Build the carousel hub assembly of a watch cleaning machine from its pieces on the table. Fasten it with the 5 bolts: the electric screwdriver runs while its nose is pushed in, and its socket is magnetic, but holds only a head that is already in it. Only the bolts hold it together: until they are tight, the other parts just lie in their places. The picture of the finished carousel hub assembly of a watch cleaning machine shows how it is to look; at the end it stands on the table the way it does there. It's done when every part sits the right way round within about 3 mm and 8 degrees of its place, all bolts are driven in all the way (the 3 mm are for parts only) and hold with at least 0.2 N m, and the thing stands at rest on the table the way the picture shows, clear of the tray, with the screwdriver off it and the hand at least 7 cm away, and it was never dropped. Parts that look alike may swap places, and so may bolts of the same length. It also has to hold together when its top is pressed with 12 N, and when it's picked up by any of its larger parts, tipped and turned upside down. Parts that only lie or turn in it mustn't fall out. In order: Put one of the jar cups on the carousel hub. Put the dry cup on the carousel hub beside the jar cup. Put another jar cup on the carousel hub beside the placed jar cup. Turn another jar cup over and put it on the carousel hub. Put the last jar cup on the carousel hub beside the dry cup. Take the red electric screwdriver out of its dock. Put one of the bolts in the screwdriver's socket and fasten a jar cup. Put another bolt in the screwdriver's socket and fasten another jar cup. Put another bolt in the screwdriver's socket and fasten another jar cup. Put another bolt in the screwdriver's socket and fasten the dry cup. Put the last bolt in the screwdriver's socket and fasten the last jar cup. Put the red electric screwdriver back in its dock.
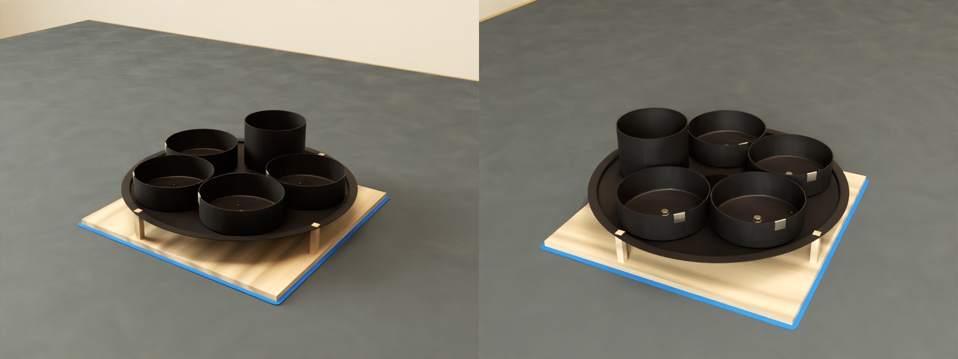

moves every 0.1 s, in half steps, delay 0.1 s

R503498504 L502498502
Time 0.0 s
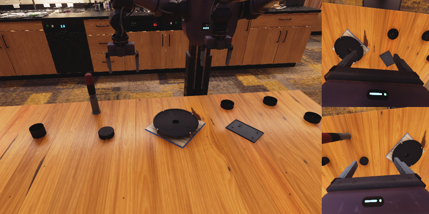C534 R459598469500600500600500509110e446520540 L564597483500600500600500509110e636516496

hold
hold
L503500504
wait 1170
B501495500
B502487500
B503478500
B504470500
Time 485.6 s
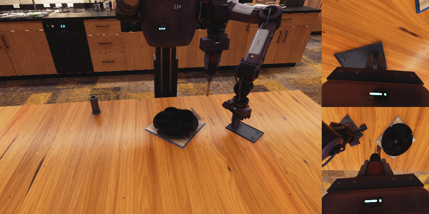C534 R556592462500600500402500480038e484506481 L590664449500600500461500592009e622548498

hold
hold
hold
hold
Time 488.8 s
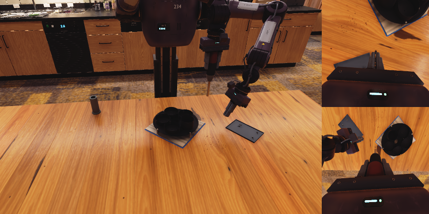C534 R556592462500600500402500480038e484506481 L577649453457589488466496594001e635546518

L450484518481504549500
L450482518481504549500
L452480519483502549500
L454478519483502549500
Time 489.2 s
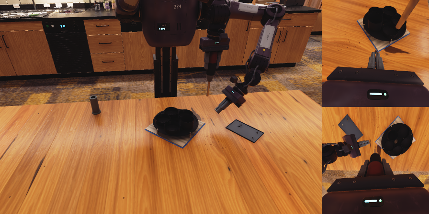C534 R556592462500600500402500480038e484506481 L566645457427565479470497595001e639551528

L457480521483502549500
L461480520483502545500
L468484517485502535500
L479490511491500522500
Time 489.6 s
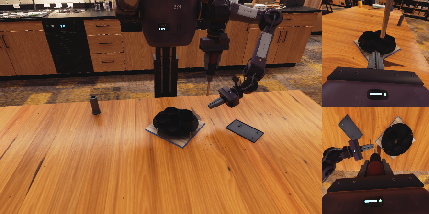C534 R556592462500600500402500480038e484506481 L558641460409534474473500596001e639557530

L489494508498500510500
hold
hold
hold
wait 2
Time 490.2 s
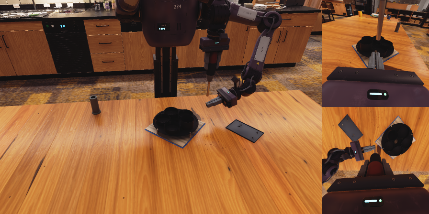C534 R556592462500600500402500480038e484506481 L556640461407527474473500596001e638559530

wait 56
R496498503
R498502502
R498510502
R498518500
R498522500
